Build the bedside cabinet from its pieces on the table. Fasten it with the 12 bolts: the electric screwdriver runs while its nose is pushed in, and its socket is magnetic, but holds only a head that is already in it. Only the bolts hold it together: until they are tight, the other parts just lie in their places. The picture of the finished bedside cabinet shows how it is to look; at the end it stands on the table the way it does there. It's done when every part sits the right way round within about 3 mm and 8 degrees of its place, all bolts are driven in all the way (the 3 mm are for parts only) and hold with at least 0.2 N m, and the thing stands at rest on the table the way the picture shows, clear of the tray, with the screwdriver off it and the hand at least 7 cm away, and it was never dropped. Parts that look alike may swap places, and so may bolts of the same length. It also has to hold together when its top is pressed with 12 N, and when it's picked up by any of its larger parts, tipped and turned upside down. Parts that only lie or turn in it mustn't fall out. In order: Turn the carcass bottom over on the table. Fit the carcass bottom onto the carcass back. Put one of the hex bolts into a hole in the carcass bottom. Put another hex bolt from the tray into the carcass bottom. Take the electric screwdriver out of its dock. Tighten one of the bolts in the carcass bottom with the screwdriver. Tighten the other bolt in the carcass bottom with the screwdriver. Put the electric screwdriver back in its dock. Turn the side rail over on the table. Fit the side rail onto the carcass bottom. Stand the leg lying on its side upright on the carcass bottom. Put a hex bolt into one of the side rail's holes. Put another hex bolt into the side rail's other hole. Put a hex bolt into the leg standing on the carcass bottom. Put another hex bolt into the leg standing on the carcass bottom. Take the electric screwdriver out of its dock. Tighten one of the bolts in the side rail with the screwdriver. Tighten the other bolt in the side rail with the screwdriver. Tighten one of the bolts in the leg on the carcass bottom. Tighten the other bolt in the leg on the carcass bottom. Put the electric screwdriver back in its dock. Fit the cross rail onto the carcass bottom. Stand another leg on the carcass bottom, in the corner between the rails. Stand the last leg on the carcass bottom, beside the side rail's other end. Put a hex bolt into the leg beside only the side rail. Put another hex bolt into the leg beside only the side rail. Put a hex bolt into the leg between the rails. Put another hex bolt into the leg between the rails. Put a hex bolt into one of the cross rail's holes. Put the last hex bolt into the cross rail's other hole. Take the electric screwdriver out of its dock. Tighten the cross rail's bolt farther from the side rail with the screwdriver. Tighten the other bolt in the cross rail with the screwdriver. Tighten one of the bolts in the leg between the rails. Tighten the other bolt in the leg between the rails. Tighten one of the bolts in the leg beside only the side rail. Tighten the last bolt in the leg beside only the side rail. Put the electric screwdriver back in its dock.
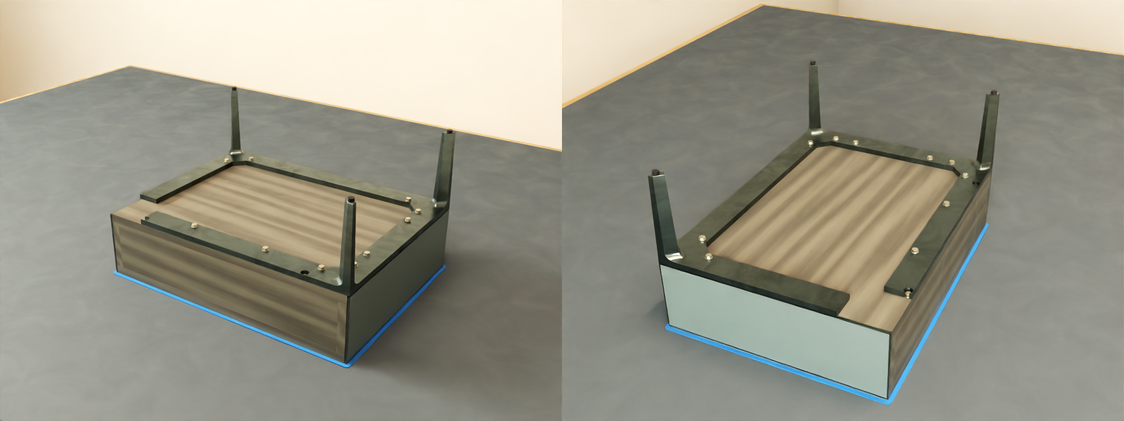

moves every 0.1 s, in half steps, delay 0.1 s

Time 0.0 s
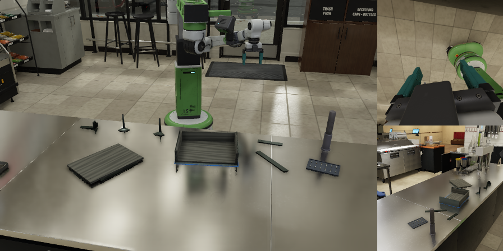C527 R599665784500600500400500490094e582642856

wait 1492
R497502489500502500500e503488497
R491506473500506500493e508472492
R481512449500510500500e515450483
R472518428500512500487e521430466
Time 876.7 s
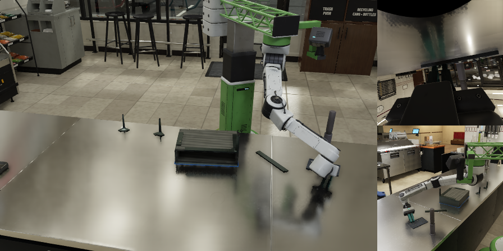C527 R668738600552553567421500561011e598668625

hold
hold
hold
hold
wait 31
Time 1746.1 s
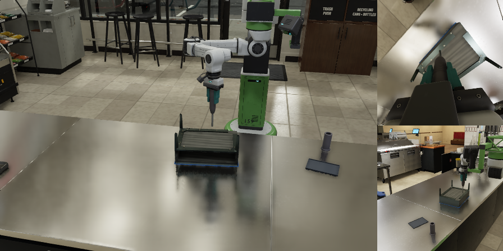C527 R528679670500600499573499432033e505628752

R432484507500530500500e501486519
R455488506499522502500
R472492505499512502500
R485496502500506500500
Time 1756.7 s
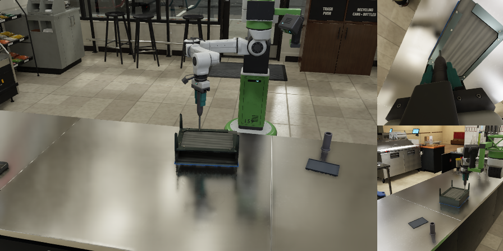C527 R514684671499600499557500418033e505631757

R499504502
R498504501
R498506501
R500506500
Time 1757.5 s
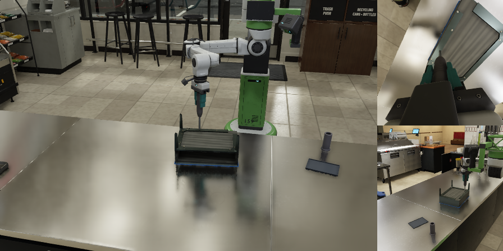C527 R514686671500600499557499418033e505632757

R500510500
R502510501
hold
hold
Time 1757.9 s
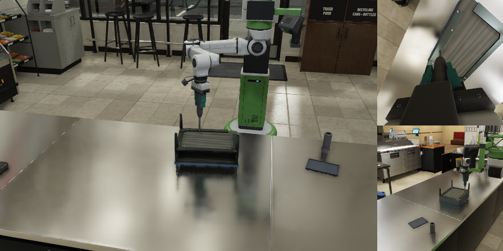C527 R514686671500600499557499418033e505632757

hold
hold
R499510502
R499512502
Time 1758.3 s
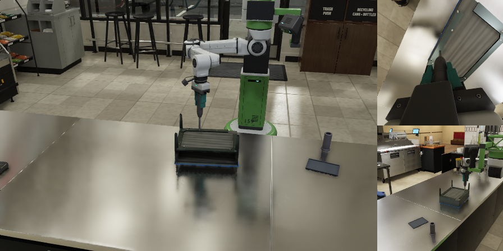C527 R514686671500600499557500418033e505633757

hold
hold
hold
hold
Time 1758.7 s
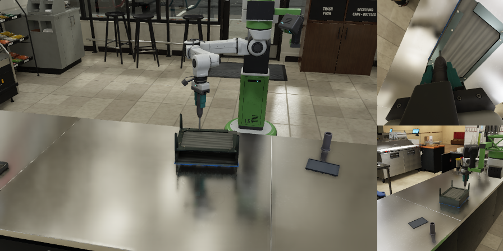C527 R514686671500600499557499418033e505633757

hold
hold
hold
hold
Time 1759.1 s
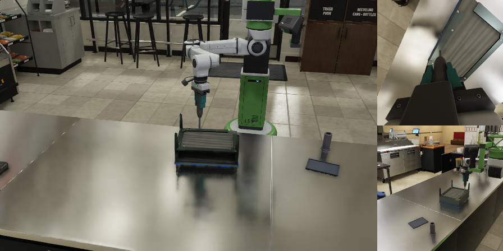C527 R514686671500600499557499418033e505633757

hold
hold
R499510502
hold
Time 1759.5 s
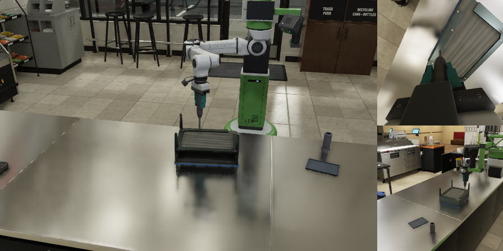C527 R514687671500600499557499418033e505633757

R499510502
hold
R499510502
hold
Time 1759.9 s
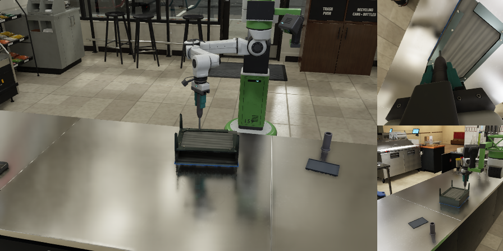C527 R514687671500600499557499418033e505633757

R499512502
hold
hold
hold
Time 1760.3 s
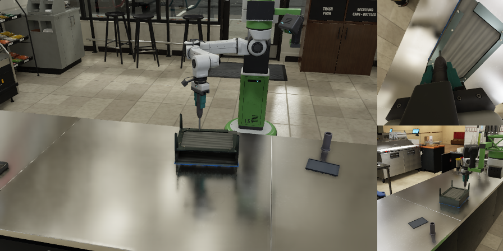C527 R514687671500600499557499418033e505633757

hold
hold
R500512500
R502512501
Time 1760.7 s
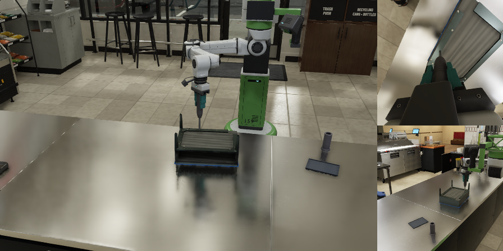C527 R514687671500600499557499418033e505633757

hold
hold
R499512502
hold
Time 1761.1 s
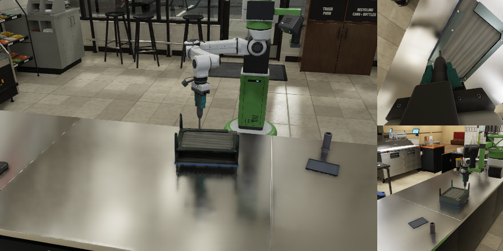C527 R514687671500600499557499418033e505633757

hold
R500512500
hold
hold
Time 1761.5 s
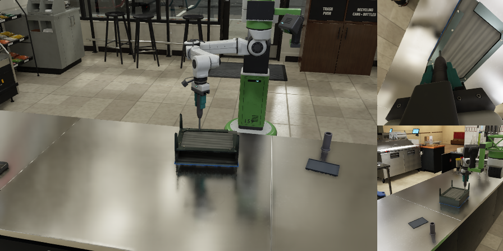C527 R514687671500600499557499418033e505633757

R499512502
hold
hold
hold
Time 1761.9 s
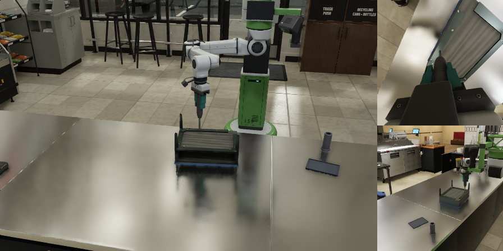C527 R514687671500600499557499418033e505633757

hold
hold
hold
hold
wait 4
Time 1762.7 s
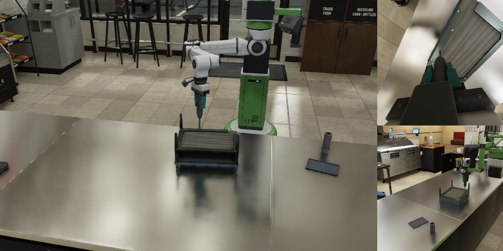C527 R514687671500600499557499418033e505633757

hold
hold
hold
hold
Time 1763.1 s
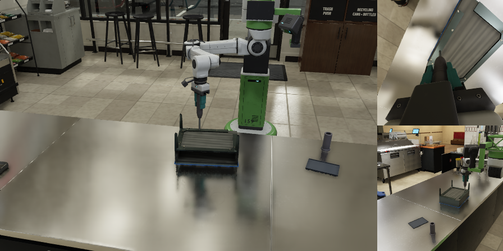C527 R514687671500600499557499418033e505633757

hold
hold
hold
hold
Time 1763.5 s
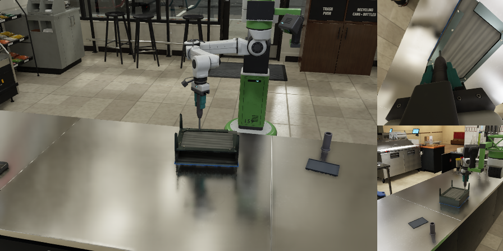C527 R514687671500600499557499418033e505633757

hold
hold
hold
hold
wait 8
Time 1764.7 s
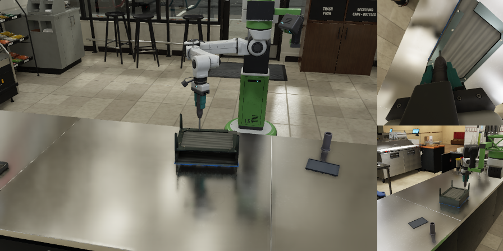C527 R514687671500600499557499418033e505634757

hold
hold
hold
hold
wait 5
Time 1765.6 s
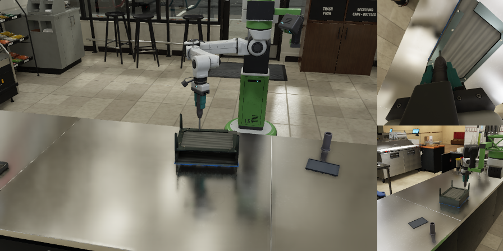C527 R514687671500600499557499418033e505634757

hold
hold
hold
hold
hold
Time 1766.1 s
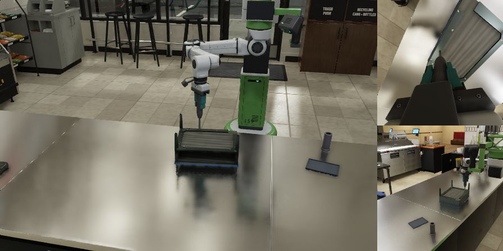C527 R514687671500600499557499418033e505634757

hold
hold
hold
hold
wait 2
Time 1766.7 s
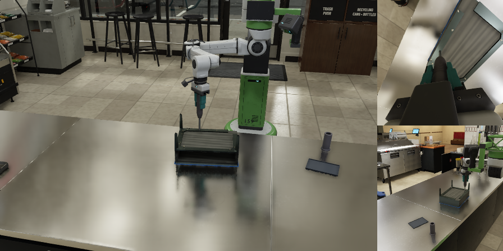C527 R514687671500600499557499418033e505634757

R499508502
R499496502
R498478501e498480499
R487464503502508501500
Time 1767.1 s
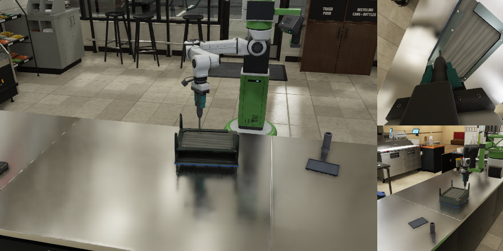C527 R514686671500600499557499418033e505633757

R472454505502518501500
R453460506500530500500
R437472510500538500500
R442480507499534502500
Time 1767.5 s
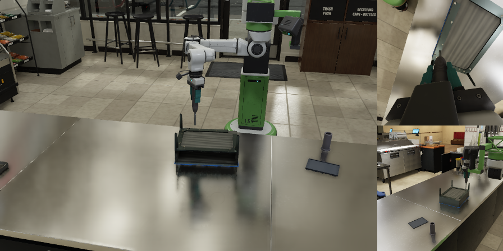C527 R506679672500600500542500409033e505628758

R458484503499524502500e499486502
R475490500500516500500
R486494498500510500500
hold
